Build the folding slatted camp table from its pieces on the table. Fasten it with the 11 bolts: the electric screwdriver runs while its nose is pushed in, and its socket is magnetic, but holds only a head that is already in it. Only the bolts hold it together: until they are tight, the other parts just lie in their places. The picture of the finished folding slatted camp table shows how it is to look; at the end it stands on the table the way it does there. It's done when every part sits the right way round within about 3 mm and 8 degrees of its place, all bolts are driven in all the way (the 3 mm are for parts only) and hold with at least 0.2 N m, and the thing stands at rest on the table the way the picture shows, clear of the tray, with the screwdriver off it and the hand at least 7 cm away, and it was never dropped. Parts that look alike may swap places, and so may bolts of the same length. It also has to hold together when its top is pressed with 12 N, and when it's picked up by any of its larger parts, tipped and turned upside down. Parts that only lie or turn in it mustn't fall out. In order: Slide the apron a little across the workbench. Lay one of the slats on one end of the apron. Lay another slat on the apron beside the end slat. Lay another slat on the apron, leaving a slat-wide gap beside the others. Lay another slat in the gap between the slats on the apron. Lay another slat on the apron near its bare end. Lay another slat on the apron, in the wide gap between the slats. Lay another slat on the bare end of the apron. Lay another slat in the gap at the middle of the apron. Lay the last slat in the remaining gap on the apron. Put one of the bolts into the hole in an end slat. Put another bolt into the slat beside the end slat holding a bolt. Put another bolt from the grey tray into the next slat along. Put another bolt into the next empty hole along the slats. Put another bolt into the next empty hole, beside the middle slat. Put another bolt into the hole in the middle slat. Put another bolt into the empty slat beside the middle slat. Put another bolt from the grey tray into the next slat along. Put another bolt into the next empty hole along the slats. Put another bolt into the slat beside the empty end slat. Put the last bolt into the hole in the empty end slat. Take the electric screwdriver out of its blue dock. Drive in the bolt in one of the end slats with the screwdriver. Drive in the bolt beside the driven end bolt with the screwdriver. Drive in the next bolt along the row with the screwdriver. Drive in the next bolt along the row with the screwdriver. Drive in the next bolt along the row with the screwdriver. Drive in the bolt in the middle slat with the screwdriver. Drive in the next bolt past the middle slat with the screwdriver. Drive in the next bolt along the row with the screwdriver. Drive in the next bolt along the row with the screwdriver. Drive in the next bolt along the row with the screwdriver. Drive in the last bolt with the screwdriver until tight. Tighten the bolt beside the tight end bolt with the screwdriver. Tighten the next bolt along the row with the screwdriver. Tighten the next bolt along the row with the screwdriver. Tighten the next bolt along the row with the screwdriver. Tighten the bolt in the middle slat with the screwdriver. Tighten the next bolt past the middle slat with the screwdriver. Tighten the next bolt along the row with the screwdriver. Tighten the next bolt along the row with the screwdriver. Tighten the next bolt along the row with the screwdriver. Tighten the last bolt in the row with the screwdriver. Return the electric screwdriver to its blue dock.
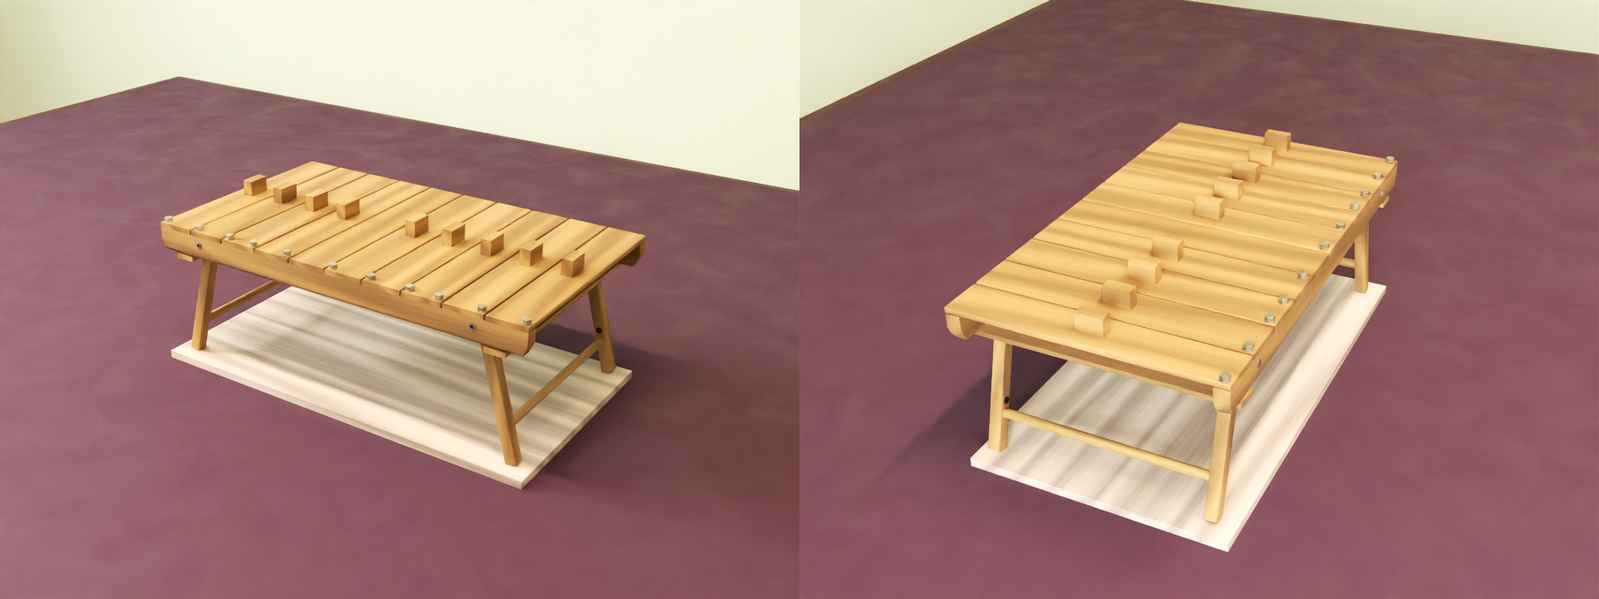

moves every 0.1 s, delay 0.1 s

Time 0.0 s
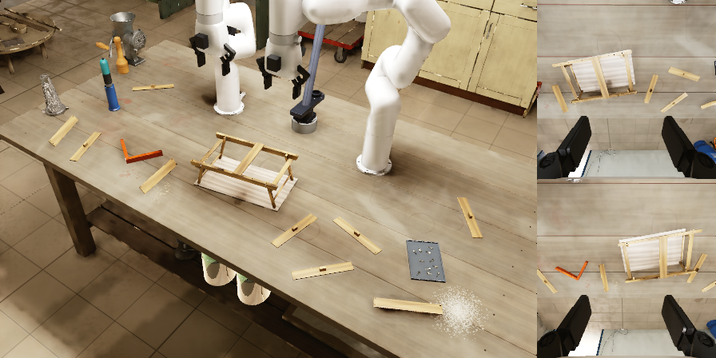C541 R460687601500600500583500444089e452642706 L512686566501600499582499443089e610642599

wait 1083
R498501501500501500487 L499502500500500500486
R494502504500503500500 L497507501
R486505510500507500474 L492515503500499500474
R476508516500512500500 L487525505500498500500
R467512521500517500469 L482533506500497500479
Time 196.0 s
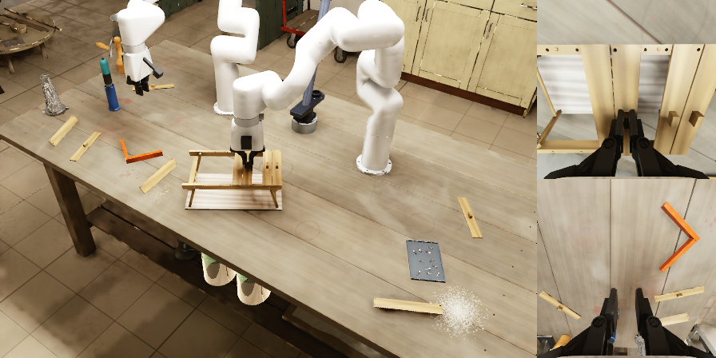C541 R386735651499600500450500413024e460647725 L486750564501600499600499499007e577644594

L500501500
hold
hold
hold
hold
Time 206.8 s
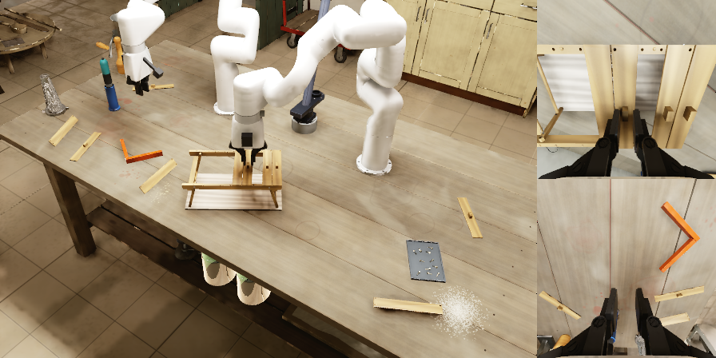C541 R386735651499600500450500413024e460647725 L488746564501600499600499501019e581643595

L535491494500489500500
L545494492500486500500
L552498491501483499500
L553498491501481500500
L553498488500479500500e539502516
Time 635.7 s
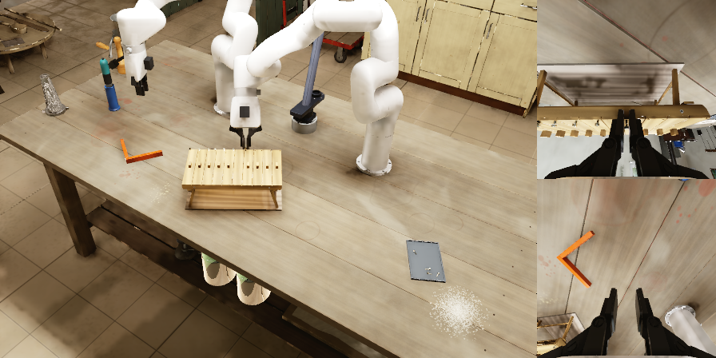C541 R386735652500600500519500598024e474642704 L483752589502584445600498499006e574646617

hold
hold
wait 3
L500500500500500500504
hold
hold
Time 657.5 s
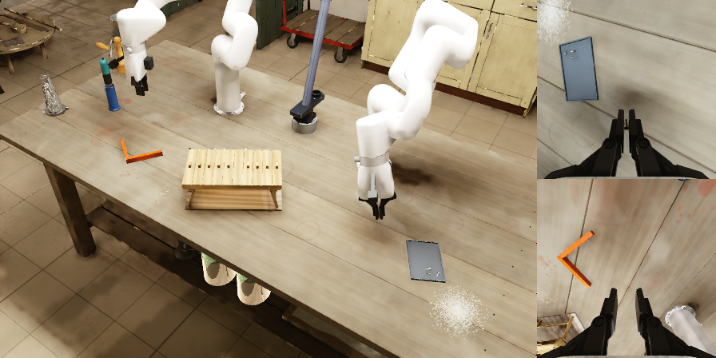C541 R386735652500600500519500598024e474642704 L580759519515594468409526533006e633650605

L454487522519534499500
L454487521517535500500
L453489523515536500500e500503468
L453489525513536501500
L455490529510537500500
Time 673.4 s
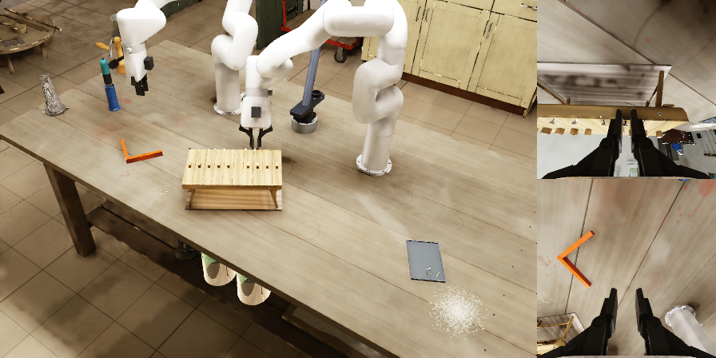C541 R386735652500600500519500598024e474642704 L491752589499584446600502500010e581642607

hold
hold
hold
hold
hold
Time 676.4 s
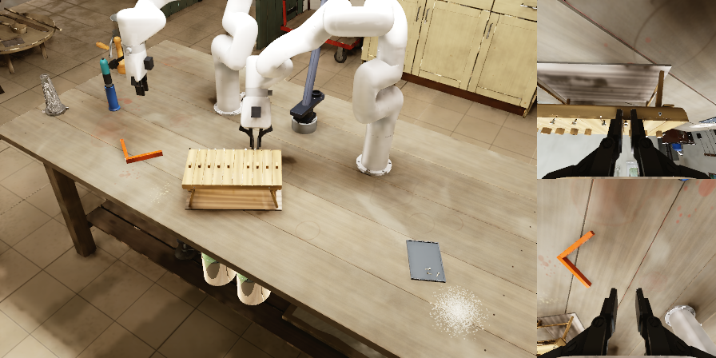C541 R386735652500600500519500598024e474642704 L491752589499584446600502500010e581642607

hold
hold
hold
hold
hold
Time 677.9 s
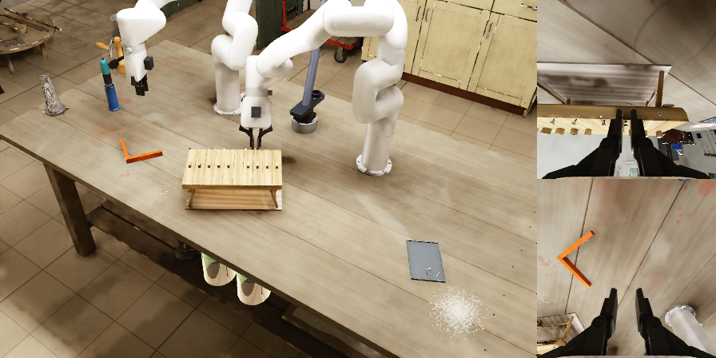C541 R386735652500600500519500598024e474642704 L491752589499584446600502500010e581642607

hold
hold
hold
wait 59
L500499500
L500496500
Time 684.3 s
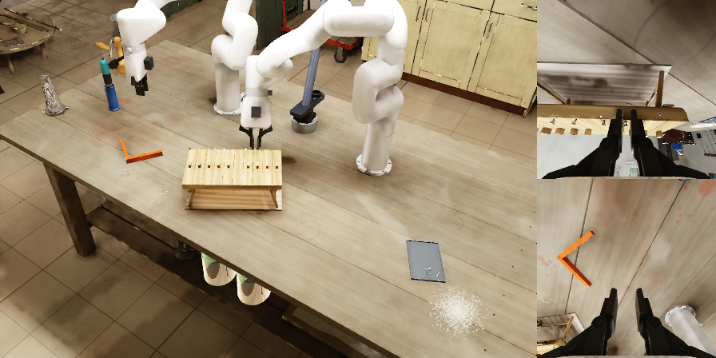C541 R386735652500600500519500598024e474642704 L491751589499584446600502500010e581642607

L500492499
L500487497501499500500
L502483493502497501500
L504480486504492504500
L508482475507487507500
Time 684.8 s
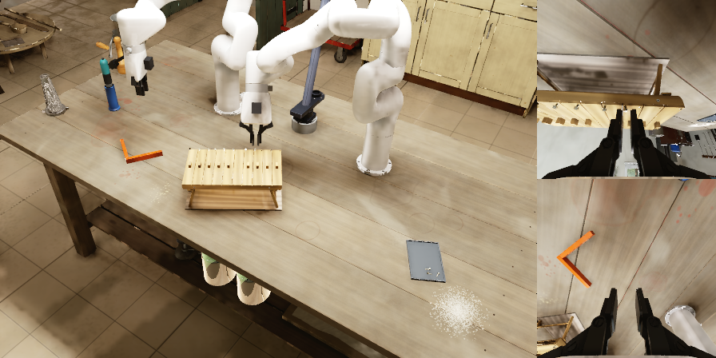C541 R386735652500600500519500598024e474642704 L492744586499585448600505505010e586641601

L511488463510481509500e523499471
L514494455512477510500
L516497452513476510500
L519498449513474509500
L522500449512474508500e523504483
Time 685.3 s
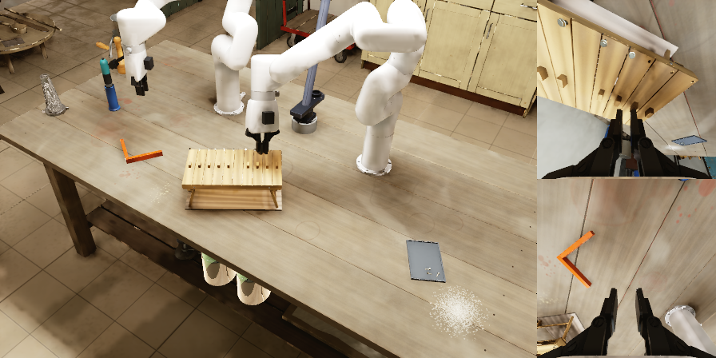C541 R386735652500600500519500598024e474642704 L499741564500594467588516545010e598642586

L524500451511475507500
L526501452510475506500
L527500453510475505508e517504492
L528500456509476504500
L531499453509475504500
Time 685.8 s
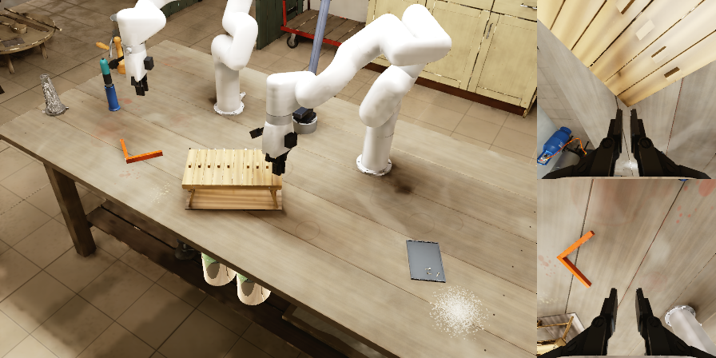C541 R386735652500600500519500598024e474642704 L513741540501599485558512580017e608644581

L533500456509475503500e510503497
L534500459508475502500
L536500461506476501500
L540500460505476501500e507501501
L541499463504477501500
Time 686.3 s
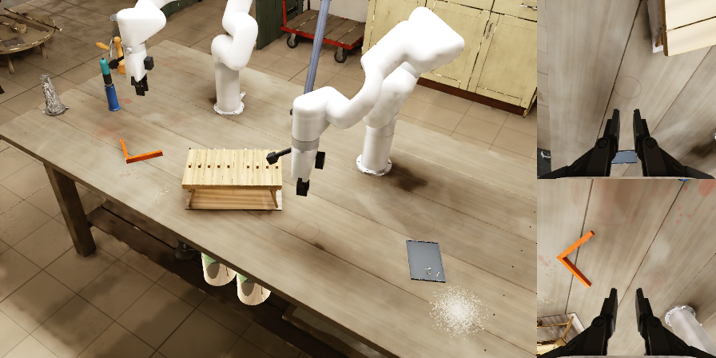C541 R386735652500600500519500598024e474642704 L531741519501600498518502598018e613645580

L543500465503476500500
L543502467501476500500
L542505471500477500500e500498506
L545510472500477500500
L547514474500477500500
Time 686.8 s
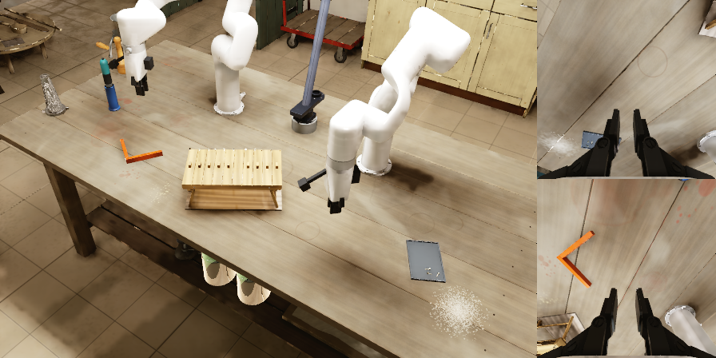C541 R386735652500600500519500598024e474642704 L553743502500600501476499597018e614645582

L547517476500477499500
L548518478500477499500
L548518480500477500500
L550518482499476500500
L548518484499477500500
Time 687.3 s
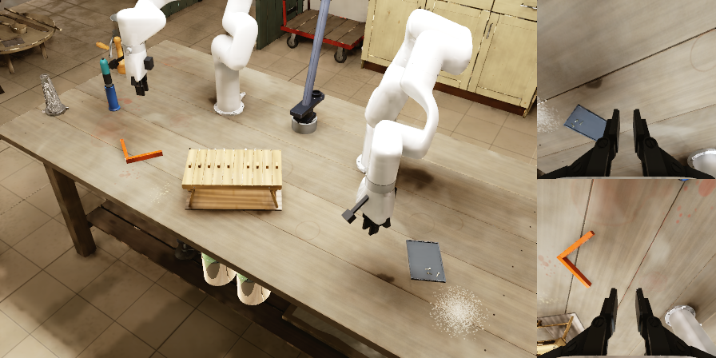C541 R386735652500600500519500598024e474642704 L578752492500600502439499579018e615646580

L549520486499476500500
L549521489500475500500
L548521491500475500500
L548522492499476500500
L548523493499476499500e518510491
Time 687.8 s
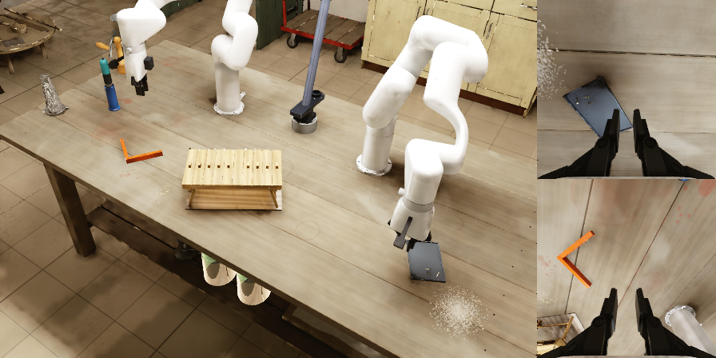C541 R386735652500600500519500598024e474642704 L603763486499600502411499546018e621649576

L539523494499479499500
L530522496500483500500
L518519498500490500500
L510515498499495500500
L502510499499498500500
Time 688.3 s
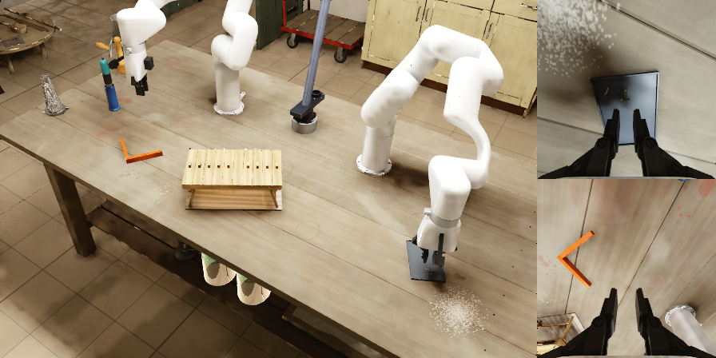C541 R386735652500600500519500598024e474642704 L617773484499600501402499521018e628654571

L501506500
hold
hold
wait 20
L500501500
L499503500500499499500
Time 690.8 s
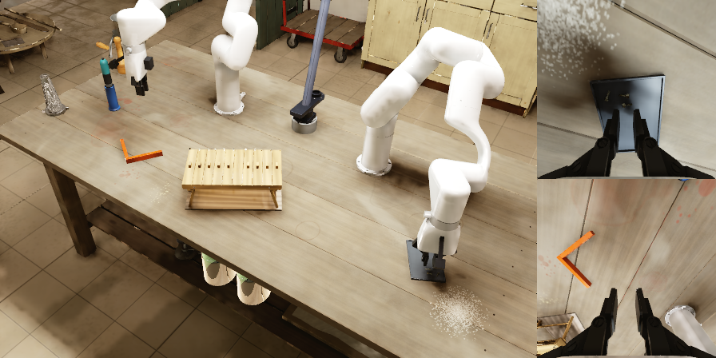C541 R386735652500600500519500598024e474642704 L617775484499600501402499521018e628655571

L499506500500498500500
L498507500500498500500
L501506501500497500500
L498504500
L500504500
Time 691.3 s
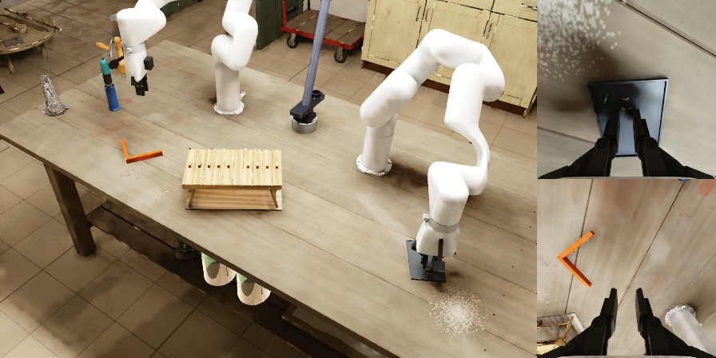C541 R386735652500600500519500598024e474642704 L617777484499600501401499517018e628656569

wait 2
L500500500
hold
L500501500
hold
L500501500
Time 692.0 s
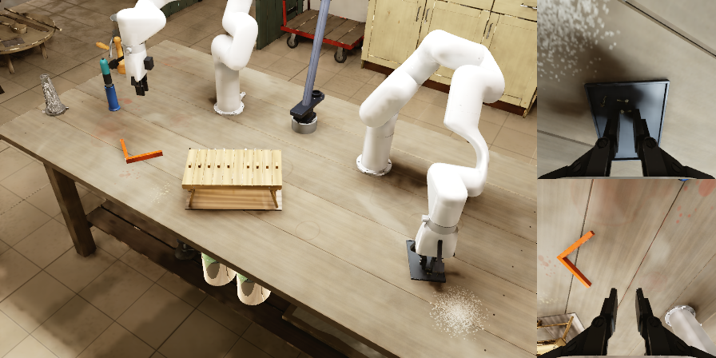C541 R386735652500600500519500598024e474642704 L617778484499600501401499517018e629656569

hold
hold
L500501500
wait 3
L500501500500499500491
L500501500500499500491
L500501500500500500491
hold
L500499500500500500493
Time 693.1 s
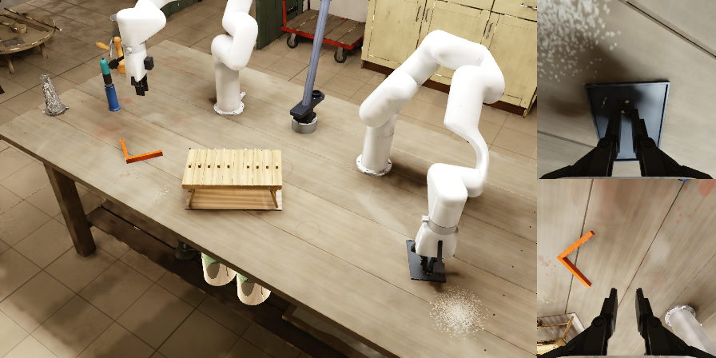C541 R386735652500600500519500598024e474642704 L617778484499600500401499517014e629656569

L500499500500500500493
L500501500500500500493
L500502500
hold
hold
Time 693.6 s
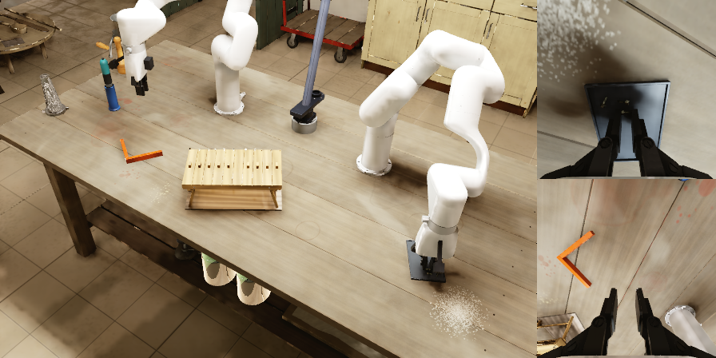C541 R386735652500600500519500598024e474642704 L617778484499600501401499516013e629656569

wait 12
L500499500
L501497501
L502495502500501500500
L503494505500502500500
L505494508500502500500
L505497507500502500500
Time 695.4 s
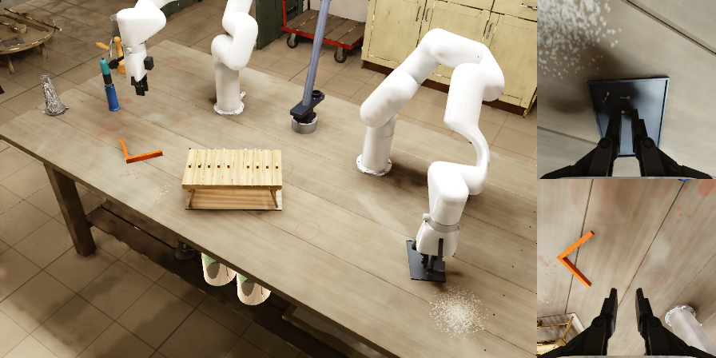C541 R386735652500600500519500598024e474642704 L618777485499600501402499518013e628654571

L504502506
L502505504
L503505503500501500500
L502504502
L501503502
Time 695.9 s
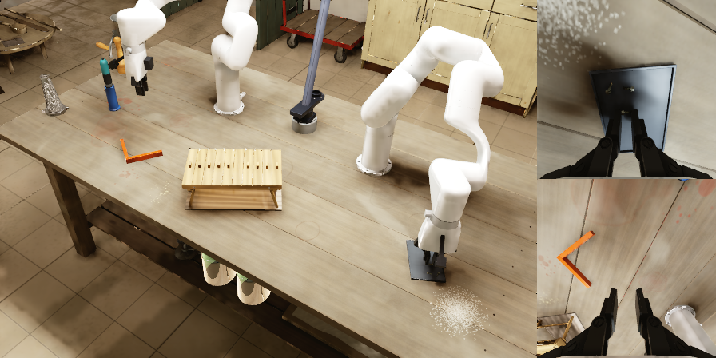C541 R386735652500600500519500598024e474642704 L619778488499600501402499521013e628654572

hold
L500501501500500500514
L500500500500500500505
hold
hold
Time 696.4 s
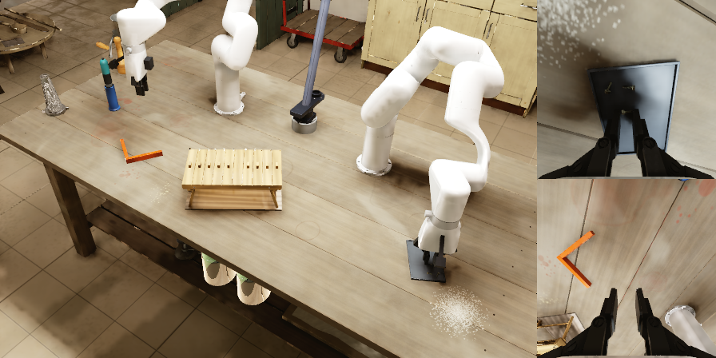C541 R386735652500600500519500598024e474642704 L620778488499600501402499521023e628654572

hold
hold
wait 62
L500499500
L500496500500501500500
L500493500500502500500
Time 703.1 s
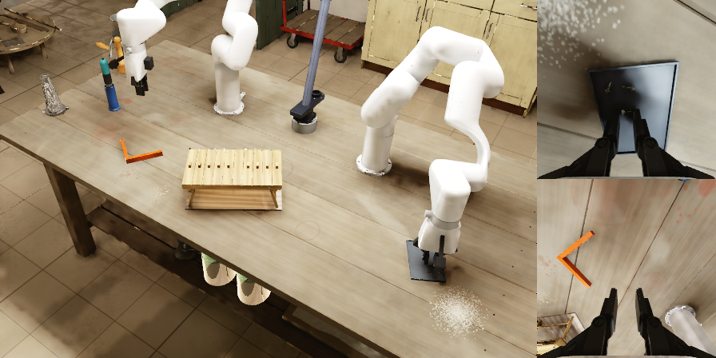C541 R386735652500600500519500598024e474642704 L620778488499600501402499521019e628654572

L500492500500506500500
L501492500500512500500e504499506
L502492499500520500500
L502493497500528500500
L501494497500533500491
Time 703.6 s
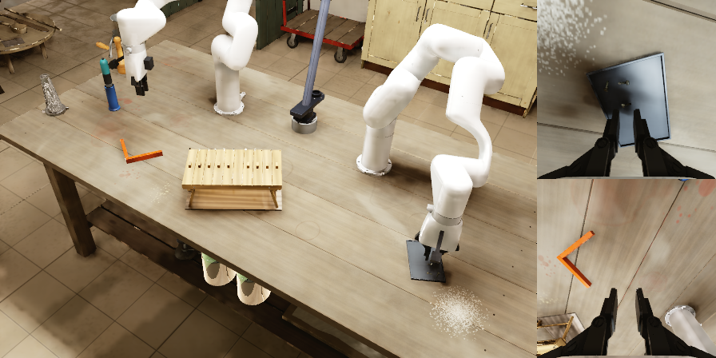C541 R386735652500600500519500598024e474642704 L620773488499600501412499547019e630654575

L502495497500536501500
L501496498500536503500e518508505
L502496498500534507500
L502497498500531513500
L500497497499529520500
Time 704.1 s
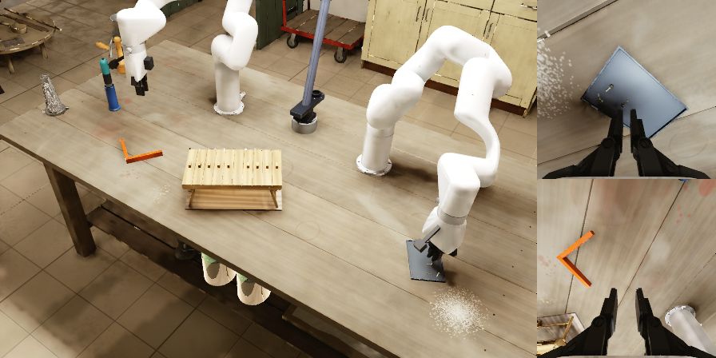C541 R386735652500600500519500598024e474642704 L620771487490600502455494589009e639659577

L500498499499526524500
L499497499498525527500
L498496498497523529500
L498498499496522530500
L499500499495519528500
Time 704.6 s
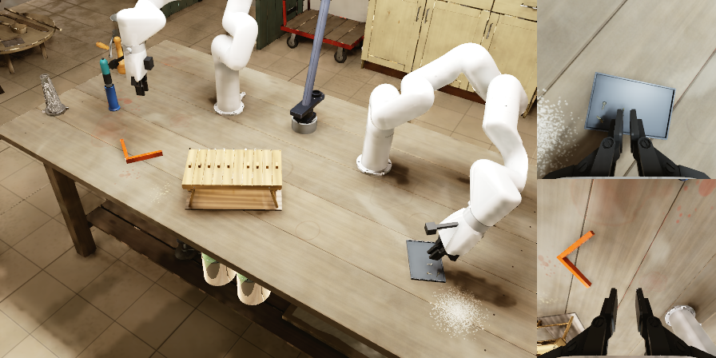C541 R386735652500600500519500598024e474642704 L620769486449586510502489599009e659679580

L498502499494516523500e520545495
L499505499495511517500
L499508500498506511500
L500509500500503505500
L499507500
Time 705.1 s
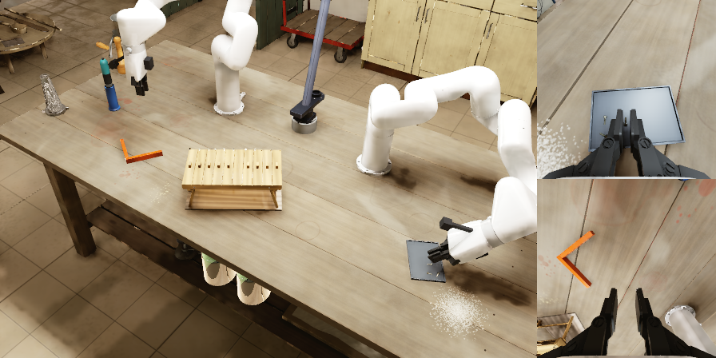C541 R386735652500600500519500598024e474642704 L619772486430570516521499598009e665695578

L501504499500500500500
hold
hold
hold
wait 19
L500503500
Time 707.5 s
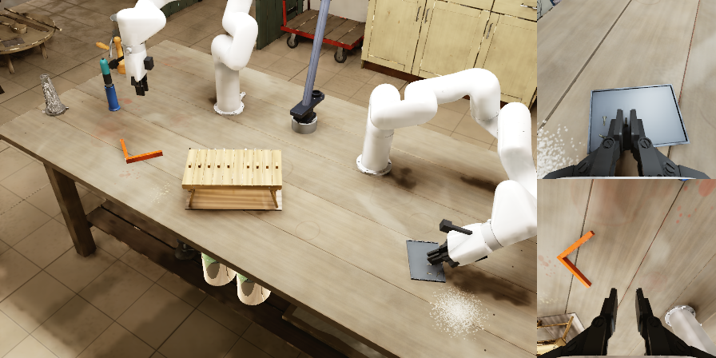C541 R386735652500600500519500598024e474642704 L620773486430570516521499598009e665695577

L499505500
L499507500
L499506500
L500505500
L499503500
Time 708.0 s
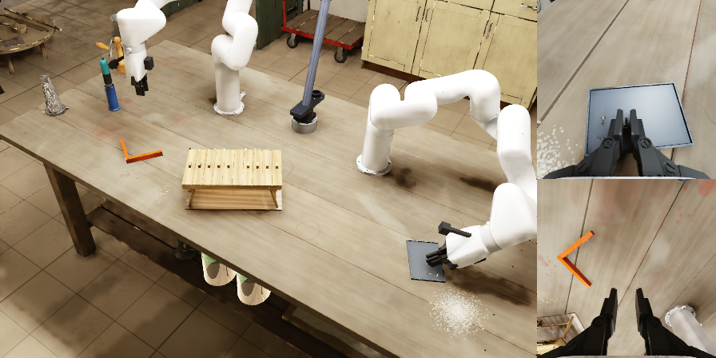C541 R386735652500600500519500598024e474642704 L619776486430570516521499598009e665696577

L499502500
L499502500
L500502500
hold
L500501500500500500491
hold
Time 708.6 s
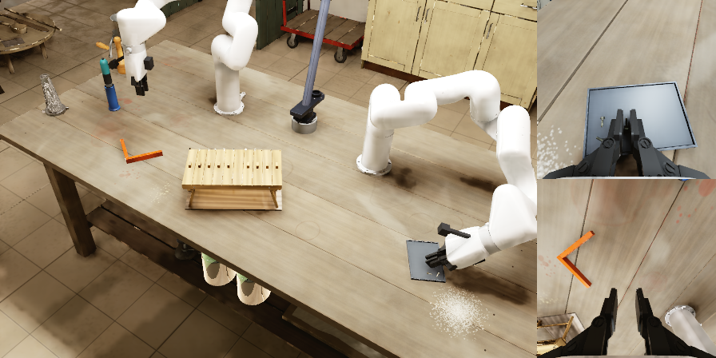C541 R386735652500600500519500598024e474642704 L619776486430570516521499598009e665697577

hold
hold
hold
hold
hold
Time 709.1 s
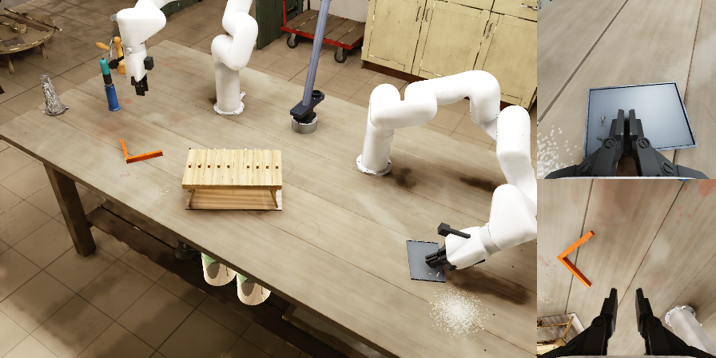C541 R386735652500600500519500598024e474642704 L619776486430570516521499598006e665697577

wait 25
L500499501
L500497501
L499492500
L497487500499501499500
L490481501497502495500
